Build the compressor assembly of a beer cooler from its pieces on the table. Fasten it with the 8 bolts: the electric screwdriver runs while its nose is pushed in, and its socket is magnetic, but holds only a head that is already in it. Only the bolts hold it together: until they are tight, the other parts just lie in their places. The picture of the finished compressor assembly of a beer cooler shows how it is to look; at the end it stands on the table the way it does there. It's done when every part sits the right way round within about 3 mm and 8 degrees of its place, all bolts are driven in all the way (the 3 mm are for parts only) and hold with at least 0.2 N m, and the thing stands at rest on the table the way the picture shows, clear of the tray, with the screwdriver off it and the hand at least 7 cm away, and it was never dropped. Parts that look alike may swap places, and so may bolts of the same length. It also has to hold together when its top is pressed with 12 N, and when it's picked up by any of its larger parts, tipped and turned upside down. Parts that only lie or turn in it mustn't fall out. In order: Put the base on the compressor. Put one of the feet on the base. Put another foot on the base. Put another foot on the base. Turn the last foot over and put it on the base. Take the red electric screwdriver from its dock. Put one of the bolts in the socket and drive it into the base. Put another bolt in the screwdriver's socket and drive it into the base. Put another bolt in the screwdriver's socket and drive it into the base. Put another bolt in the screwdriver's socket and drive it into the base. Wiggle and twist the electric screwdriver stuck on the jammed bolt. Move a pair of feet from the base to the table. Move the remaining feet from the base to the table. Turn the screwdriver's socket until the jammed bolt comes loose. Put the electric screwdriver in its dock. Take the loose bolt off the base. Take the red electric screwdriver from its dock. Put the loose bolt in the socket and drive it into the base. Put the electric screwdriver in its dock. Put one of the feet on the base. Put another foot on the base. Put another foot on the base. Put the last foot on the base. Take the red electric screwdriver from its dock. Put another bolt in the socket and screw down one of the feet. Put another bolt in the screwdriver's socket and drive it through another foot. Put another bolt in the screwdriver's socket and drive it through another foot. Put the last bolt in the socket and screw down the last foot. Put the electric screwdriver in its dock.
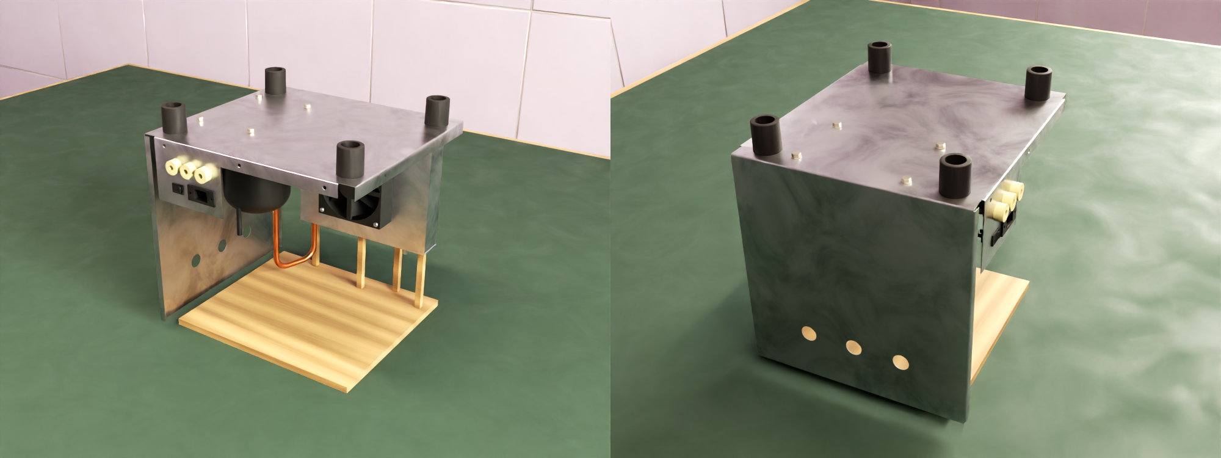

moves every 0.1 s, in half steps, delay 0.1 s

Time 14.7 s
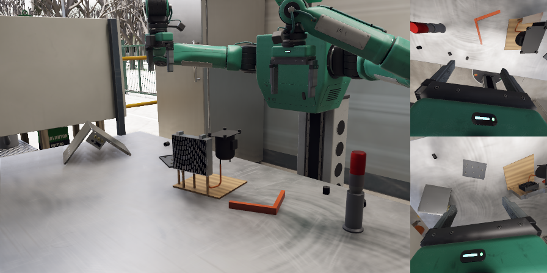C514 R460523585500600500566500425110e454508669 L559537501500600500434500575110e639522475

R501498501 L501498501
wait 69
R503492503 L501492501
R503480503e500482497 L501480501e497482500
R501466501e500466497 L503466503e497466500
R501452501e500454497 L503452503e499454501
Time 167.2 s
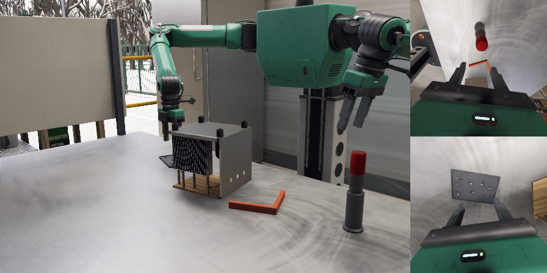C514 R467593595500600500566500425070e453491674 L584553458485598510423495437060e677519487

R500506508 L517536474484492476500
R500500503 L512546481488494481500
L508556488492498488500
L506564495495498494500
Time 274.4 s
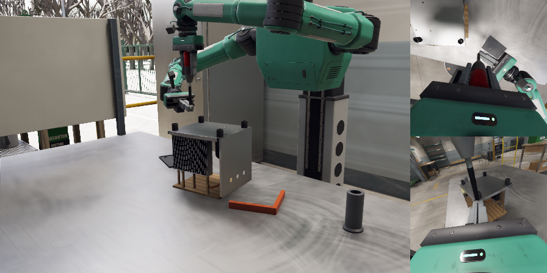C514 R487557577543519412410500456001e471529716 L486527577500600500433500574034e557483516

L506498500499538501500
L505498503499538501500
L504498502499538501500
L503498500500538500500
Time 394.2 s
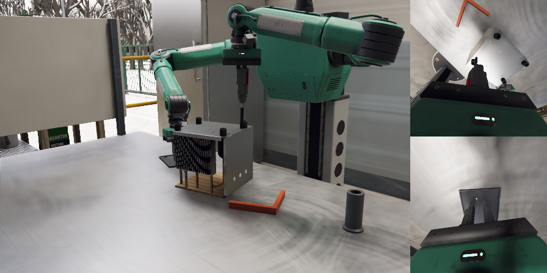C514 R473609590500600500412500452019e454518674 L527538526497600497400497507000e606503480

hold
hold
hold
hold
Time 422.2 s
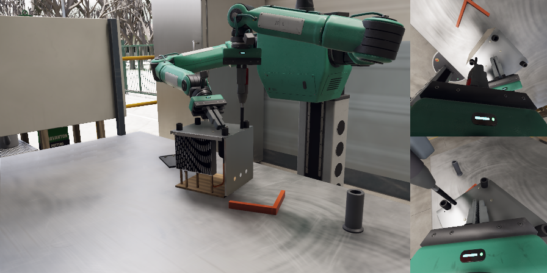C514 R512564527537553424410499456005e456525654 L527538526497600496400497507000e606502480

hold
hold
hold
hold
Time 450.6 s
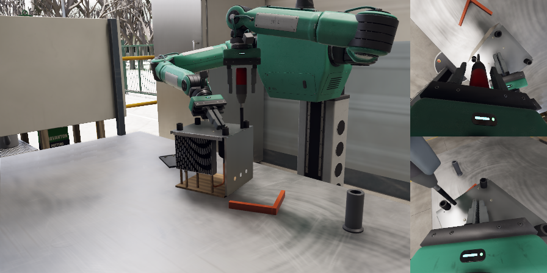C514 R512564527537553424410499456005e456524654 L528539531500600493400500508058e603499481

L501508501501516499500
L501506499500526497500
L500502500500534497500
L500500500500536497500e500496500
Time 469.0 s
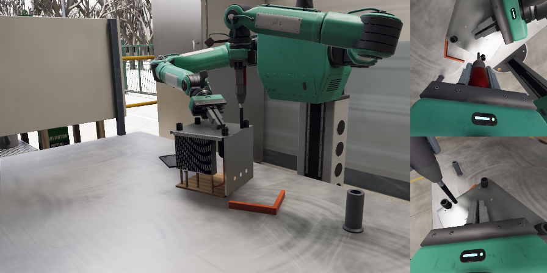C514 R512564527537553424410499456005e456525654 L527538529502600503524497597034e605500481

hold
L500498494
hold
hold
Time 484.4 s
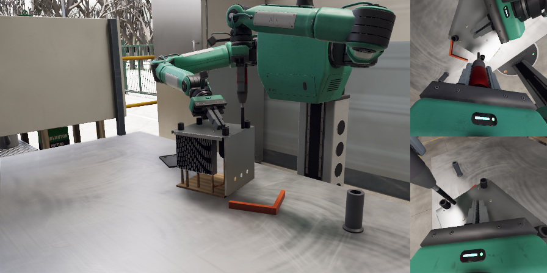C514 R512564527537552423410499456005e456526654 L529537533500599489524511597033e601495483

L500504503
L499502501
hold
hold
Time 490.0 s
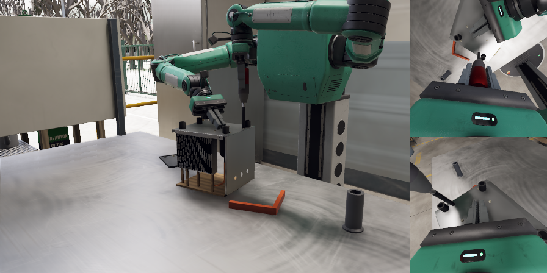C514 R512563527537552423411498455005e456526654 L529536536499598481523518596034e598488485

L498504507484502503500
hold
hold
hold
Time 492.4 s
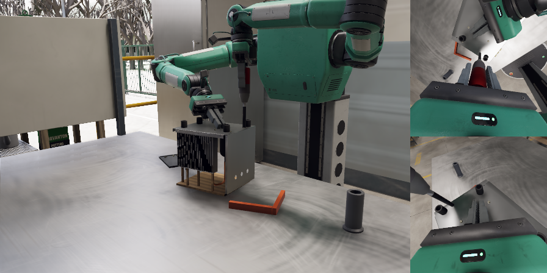C514 R512563527537552423411498455005e456525654 L529535537499598478523522595036e597484486

L500504506487500504500
L500504506
hold
hold
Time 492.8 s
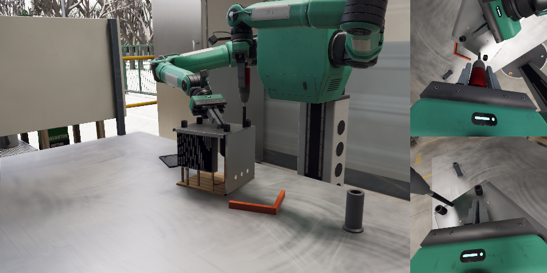C514 R512563527537552423411498455005e456525654 L529535537499598479523521595034e598484486

hold
hold
hold
hold
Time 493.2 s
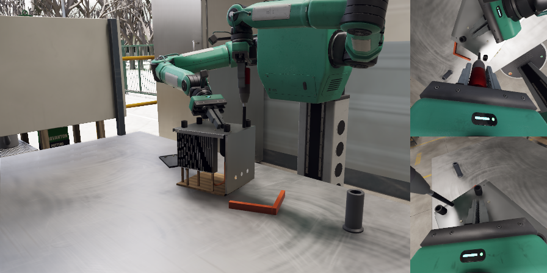C514 R512563527537552423411498455005e456525654 L529535537499598479523521595035e598484486

hold
hold
hold
hold
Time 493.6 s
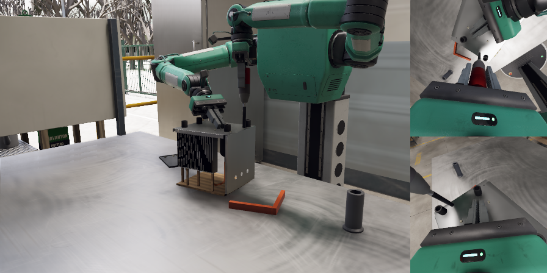C514 R512563527537552423411498455005e456525654 L529535537499598479523521595035e598484486

hold
hold
hold
hold
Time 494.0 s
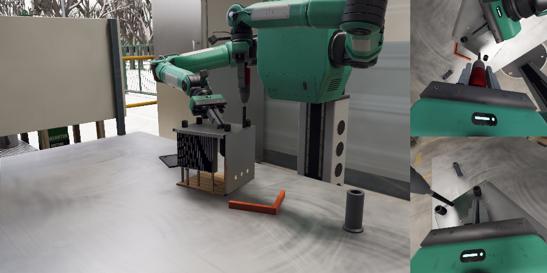C514 R512563527537552423411498455005e456525654 L529535537499598478523521595036e598484486

hold
hold
hold
hold
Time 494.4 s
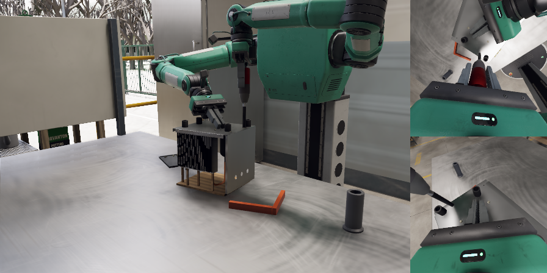C514 R512563527537552423411498455005e456525654 L529535537499598479523521595035e598484486

hold
hold
hold
hold
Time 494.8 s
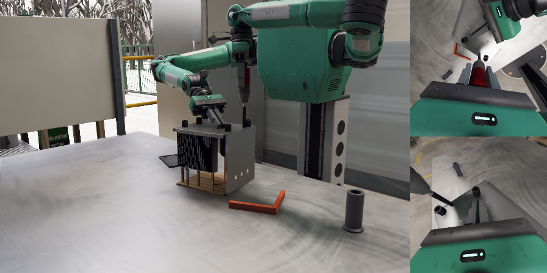C514 R512563527537552423411498455005e456525654 L529535537499598479523521595035e598484486

hold
hold
hold
hold
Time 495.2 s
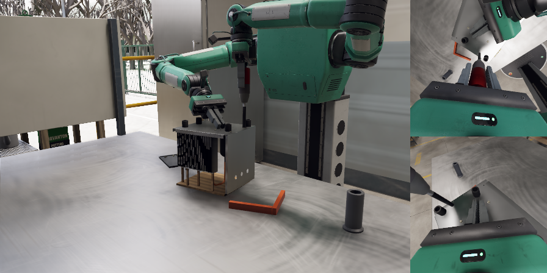C514 R512563527537552423411498455005e456525654 L529535537499598479523521595035e598484486

hold
hold
hold
hold
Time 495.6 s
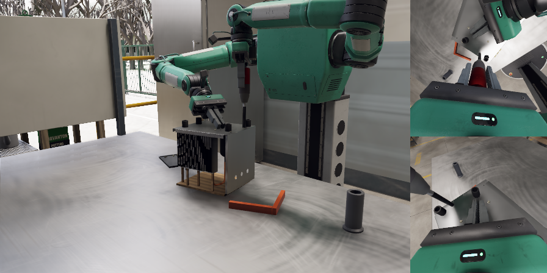C514 R512563527537552423411498455005e456525654 L529535537499598479523521595035e598484486

hold
hold
hold
hold
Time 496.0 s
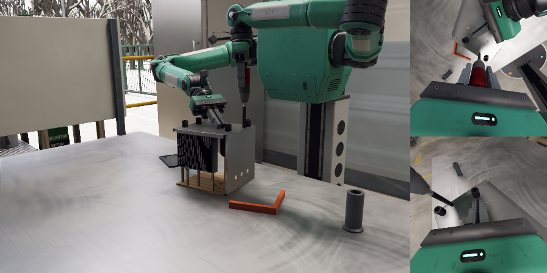C514 R512563527537552423411498455005e456525654 L529535537499598479523521595035e598484486

hold
hold
hold
hold
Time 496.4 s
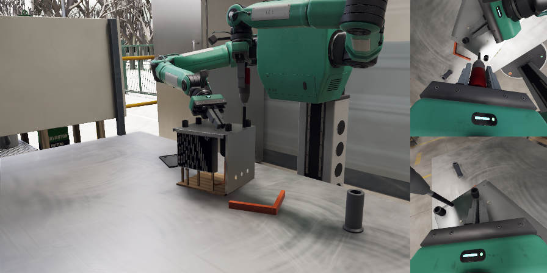C514 R512563527537552423411498455005e456525654 L529535537499598479523521595035e598484486

L500504500490502504500
L500506494497502503500
L499504487499500501500
L501504489501500501500
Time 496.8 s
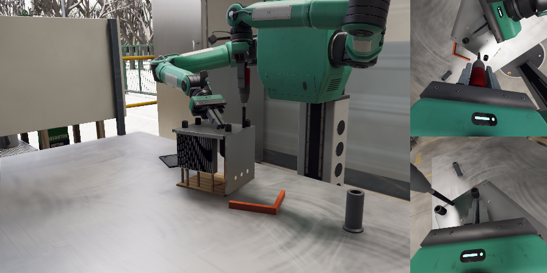C514 R512564527537552423411498455005e456526654 L528535535500599483523516596034e600486485

L501504489503502500500
L502502490503500500500
L502504487507500499500
L502506487508500500500
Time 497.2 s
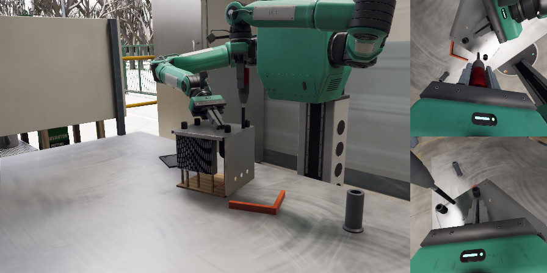C514 R512564527537552423411498455005e456526654 L528535533500600490524509597034e602488483

L502506490506500500500
hold
hold
hold
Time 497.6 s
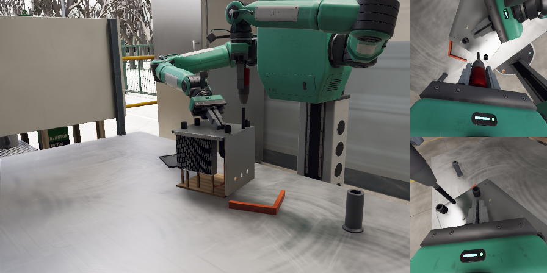C514 R512564527537552423411498455005e456526654 L528535532500600493524507597034e603489483

hold
L502506496
hold
hold
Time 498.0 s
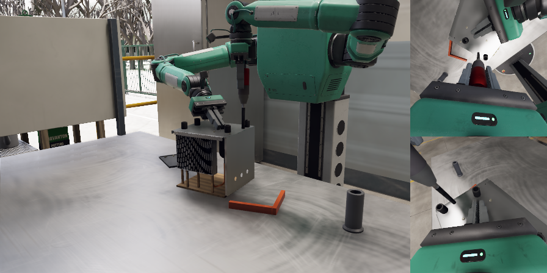C514 R512564527537552423411498455005e456526654 L528535532500600493523507597034e603489483

hold
L502508496500502500515
L502508496499502501510
hold
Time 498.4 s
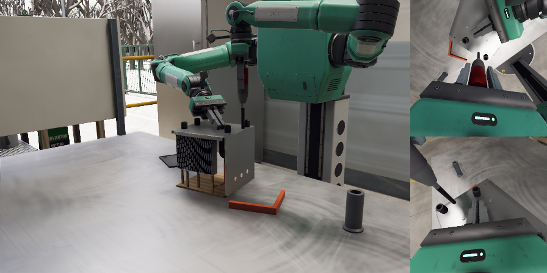C514 R512564527537552423411498455005e456526654 L528536532500600492523507597049e604489483

hold
L499500499500500500516
hold
hold
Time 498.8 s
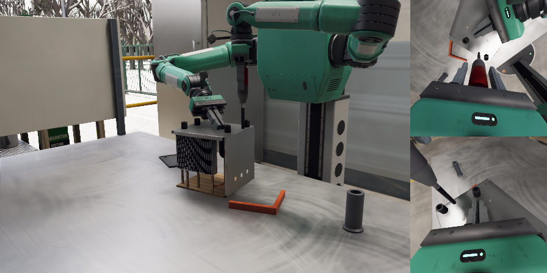C514 R512564527537552423411498455005e456526654 L528536532500600492523507597059e604489483

hold
hold
hold
hold
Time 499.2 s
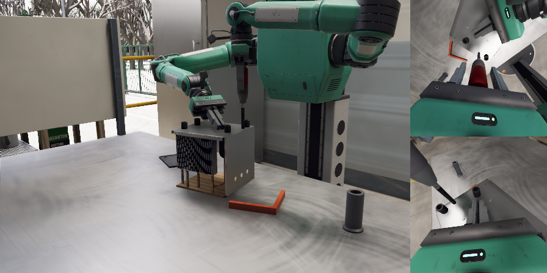C514 R512564527537552423411498455005e456526654 L528536532500600492523507597059e604489483

hold
hold
hold
hold
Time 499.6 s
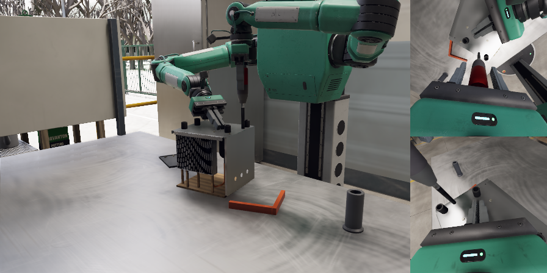C514 R512564527537552423411498455005e456526654 L528536532500600492523507597059e604489483

hold
hold
hold
hold
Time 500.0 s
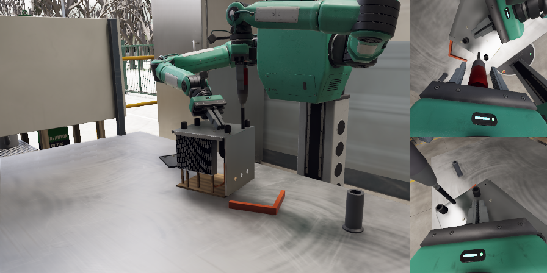C514 R512564527537552423411498455005e456526654 L528536532500600492523507597059e604489483

hold
hold
hold
hold
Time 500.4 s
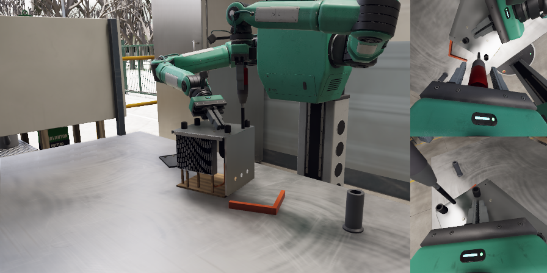C514 R512564527537552423411498455005e456526654 L528536532500600492523507597059e604489483

hold
hold
hold
hold
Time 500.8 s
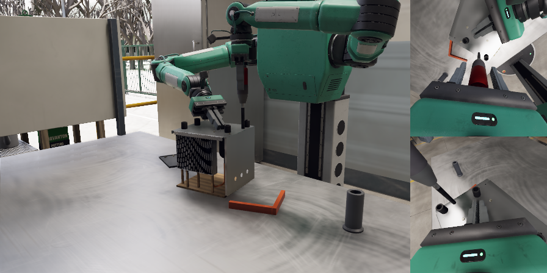C514 R512564527537552423411498455005e456526654 L528536532500600492523507597059e604489483

hold
hold
hold
hold
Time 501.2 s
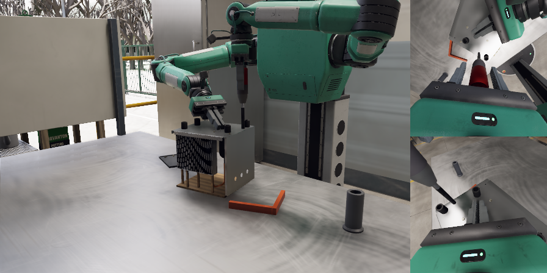C514 R512564527537552423411498455005e456526654 L528536532500600492523507597059e604489483

hold
hold
hold
hold
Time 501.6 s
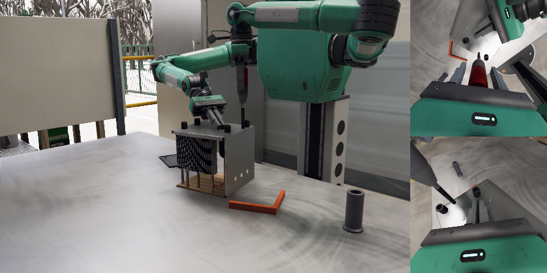C514 R512564527537552423411498455005e456526654 L528536532500600492523507597059e604489483

hold
hold
hold
hold
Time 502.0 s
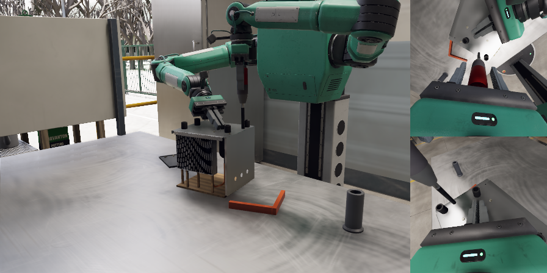C514 R512564527537552423411498455005e456526654 L528536532500600492523507597059e604489483

hold
hold
hold
hold
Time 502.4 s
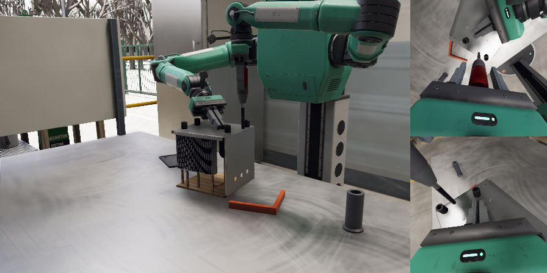C514 R512564527537552423411498455005e456526654 L528536532500600492523507597059e604489483

hold
hold
hold
hold
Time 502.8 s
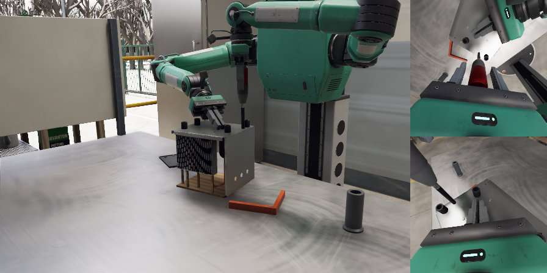C514 R512564527537552423411498455005e456526654 L528536532500600492523507597059e604489483

hold
hold
hold
hold
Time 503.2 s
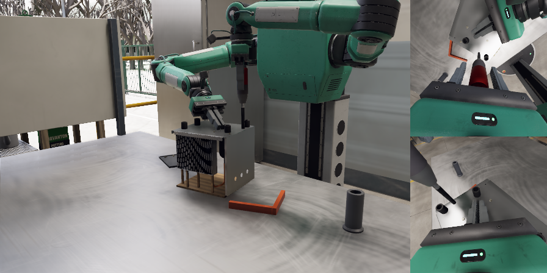C514 R512564527537552423411498455005e456526654 L528536532500600492523507597059e604489483

hold
hold
hold
hold
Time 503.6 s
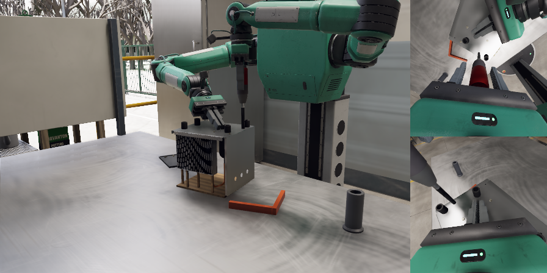C514 R512564527537552423411498455005e456526654 L528536532500600492523507597059e604489483

hold
hold
hold
hold
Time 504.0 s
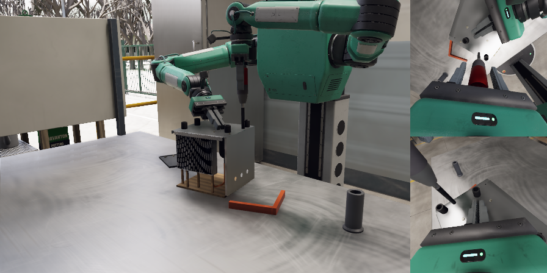C514 R512564527537552423411498455005e456526654 L528536532500600492523507597059e604489483

hold
hold
hold
hold
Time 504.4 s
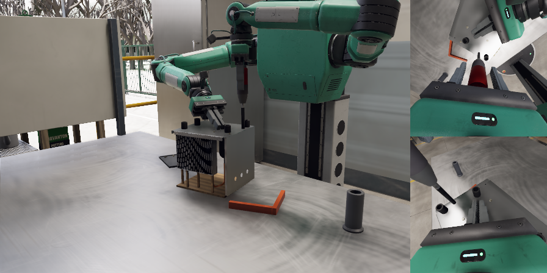C514 R512564527537552423411498455005e456526654 L528536532500600492523507597059e604489483

hold
hold
hold
hold
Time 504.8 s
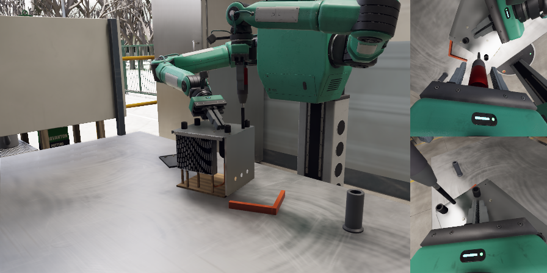C514 R512564527537552423411498455005e456526654 L528536532500600492523507597059e604489483

hold
hold
hold
hold
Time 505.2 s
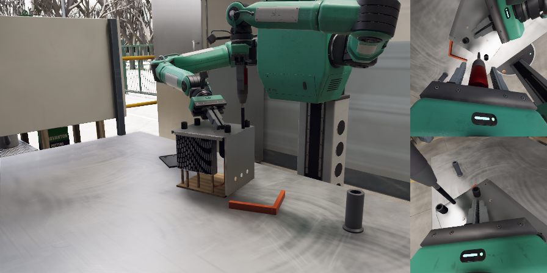C514 R512564527537552423411498455005e456526654 L528536532500600492523507597059e604489483

hold
hold
hold
hold
